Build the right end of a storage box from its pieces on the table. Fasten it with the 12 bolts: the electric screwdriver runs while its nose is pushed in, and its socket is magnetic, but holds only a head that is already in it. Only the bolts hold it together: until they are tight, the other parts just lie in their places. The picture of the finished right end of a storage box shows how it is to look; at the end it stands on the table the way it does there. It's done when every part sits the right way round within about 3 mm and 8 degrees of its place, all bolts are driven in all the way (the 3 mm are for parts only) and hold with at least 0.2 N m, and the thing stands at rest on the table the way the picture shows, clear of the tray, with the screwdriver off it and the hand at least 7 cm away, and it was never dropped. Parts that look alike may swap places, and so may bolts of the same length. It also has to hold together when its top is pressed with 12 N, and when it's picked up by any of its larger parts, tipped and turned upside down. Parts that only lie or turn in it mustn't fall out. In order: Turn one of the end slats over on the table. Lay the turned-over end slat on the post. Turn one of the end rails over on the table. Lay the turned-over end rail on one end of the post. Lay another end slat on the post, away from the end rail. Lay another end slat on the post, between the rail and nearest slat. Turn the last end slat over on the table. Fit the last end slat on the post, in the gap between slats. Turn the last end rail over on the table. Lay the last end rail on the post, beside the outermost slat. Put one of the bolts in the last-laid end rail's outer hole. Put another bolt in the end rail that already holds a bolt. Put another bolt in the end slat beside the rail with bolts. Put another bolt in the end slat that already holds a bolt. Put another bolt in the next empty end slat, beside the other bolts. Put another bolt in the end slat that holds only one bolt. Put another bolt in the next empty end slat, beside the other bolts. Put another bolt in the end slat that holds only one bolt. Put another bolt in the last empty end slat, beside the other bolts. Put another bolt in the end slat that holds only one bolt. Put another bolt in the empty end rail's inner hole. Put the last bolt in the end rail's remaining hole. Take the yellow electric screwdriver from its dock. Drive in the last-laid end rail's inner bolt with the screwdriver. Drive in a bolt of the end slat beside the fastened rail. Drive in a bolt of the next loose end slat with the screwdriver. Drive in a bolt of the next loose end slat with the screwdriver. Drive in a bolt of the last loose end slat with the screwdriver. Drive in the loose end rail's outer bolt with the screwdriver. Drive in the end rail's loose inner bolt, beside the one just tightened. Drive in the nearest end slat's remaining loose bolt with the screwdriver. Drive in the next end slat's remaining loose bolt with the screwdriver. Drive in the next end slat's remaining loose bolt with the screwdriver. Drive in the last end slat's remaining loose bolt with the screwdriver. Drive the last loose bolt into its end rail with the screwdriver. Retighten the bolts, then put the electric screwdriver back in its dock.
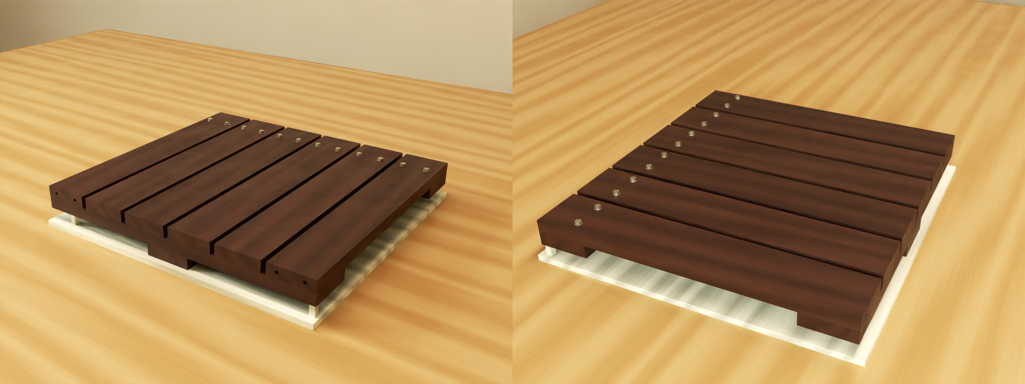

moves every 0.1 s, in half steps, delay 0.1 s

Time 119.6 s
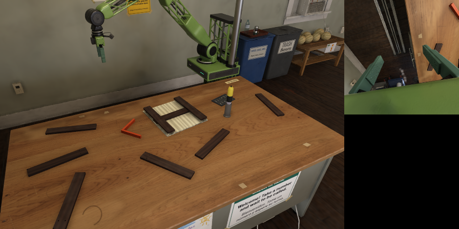C534 R386644614500600501545501411104e474551681

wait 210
B505500504
B513500511
B523500518
B532500525
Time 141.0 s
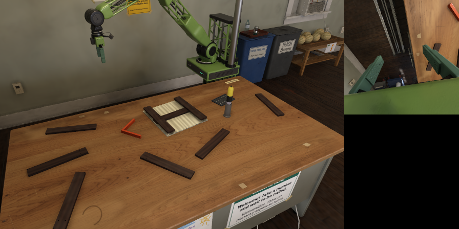C534 R386644610500600501546501411104e473551679

B541499532
B548497538
B554496542
B559494546
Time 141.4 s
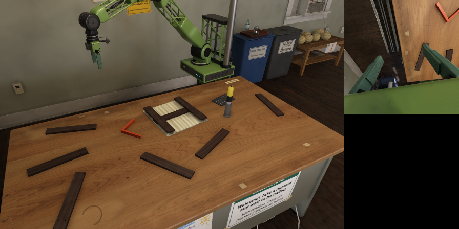C534 R386644585500600501554501416104e466551662

B563491549
B565489550
B564486551
B563483551
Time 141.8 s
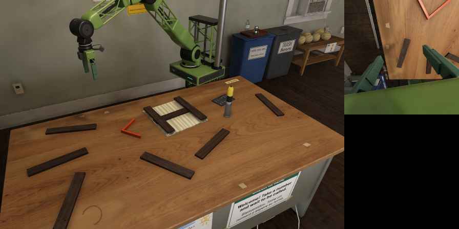C534 R388644547500600501566501425104e456551635

B560482549
B556481546
B550481542
B543482537
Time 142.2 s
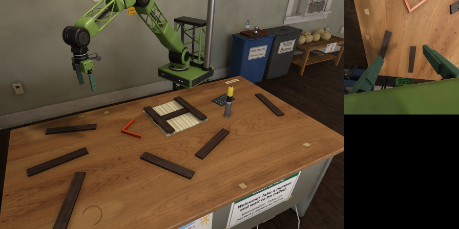C534 R393644514499600501577501436104e448551611

B536483531
B528486525
B520490518
B511493511
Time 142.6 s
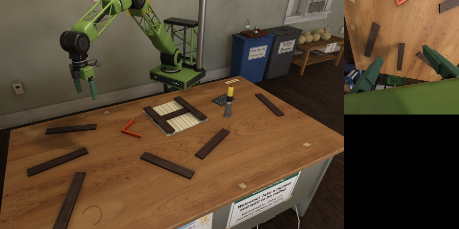C534 R399644495499600501583501444104e444551597

hold
hold
hold
hold
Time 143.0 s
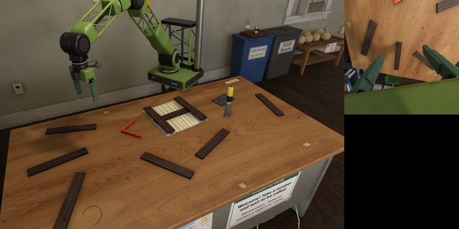C534 R401644492499600501584501445104e443551595

hold
hold
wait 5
R499506498
R494526495498504501500
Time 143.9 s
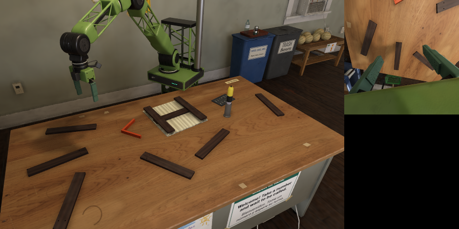C534 R400644492499600501584501445104e443551595

R487552489497510502500
R481578487495514503500
R476592483493514505500
R472598481493516505500
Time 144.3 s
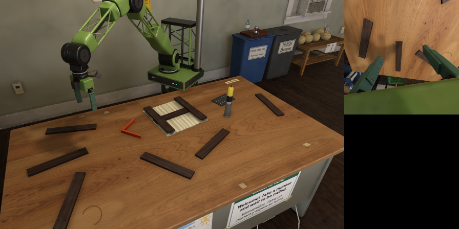C534 R397657489497600498579501439104e441555592

R469602480495518506500
R470602482495516506500
R472602485493516507500
R470600485493518507500
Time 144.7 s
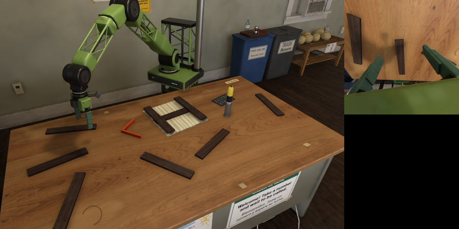C534 R391680485493600495571501429104e437564585

R470598482495516506500
R470594482495516506500
R475580486495514506500
R483558490495510503500
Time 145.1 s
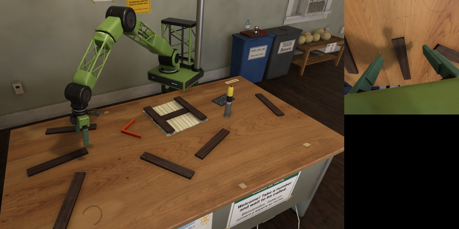C534 R384701481487599492561501421104e432575577

R491538494497506502500
R496516498
hold
hold
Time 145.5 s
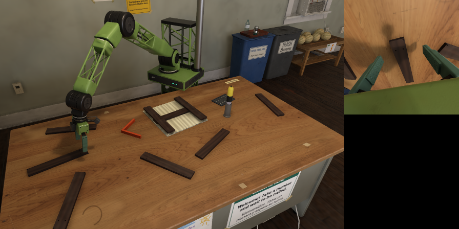C534 R383708480486599491558501419104e430581574

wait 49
B502500501
B506497504
B513492509
R498500501500502500500 B521488515
